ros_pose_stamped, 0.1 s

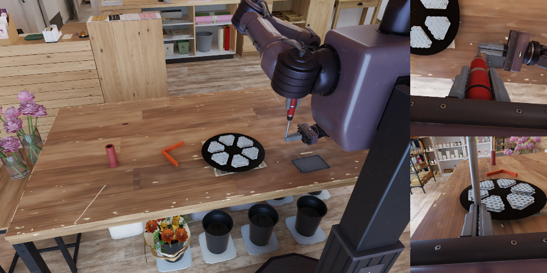R 451 -15 880, 0 99 -13, 100 0 0, 2. L 452 -6 1052, 0 1 -100, 0 -100 -1, 29. Base. Camera -520 563 1644, 80 -16 -58, -20 -98 -1
right_pose: {position: {x: 0.4509, y: -0.0153, z: 0.8799}, orientation: {x: -0.532, y: -0.531, z: -0.467, w: 0.466}}
right_gripper: {position: 0.0017}
left_pose: {position: {x: 0.4520, y: -0.0063, z: 1.0520}, orientation: {x: -1.000, y: 0.001, z: 0.001, w: 0.003}}
left_gripper: {position: 0.0292}
base: {forward: 0.0000, left: 0.0000, turn_left: 0.000}

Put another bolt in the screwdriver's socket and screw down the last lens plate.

right_pose: {position: {x: 0.4511, y: -0.0159, z: 0.8810}, orientation: {x: -0.532, y: -0.531, z: -0.467, w: 0.466}}
right_gripper: {position: 0.0167}
left_pose: {position: {x: 0.4517, y: -0.0062, z: 1.0507}, orientation: {x: -1.000, y: 0.001, z: 0.001, w: 0.003}}
left_gripper: {position: 0.0003}
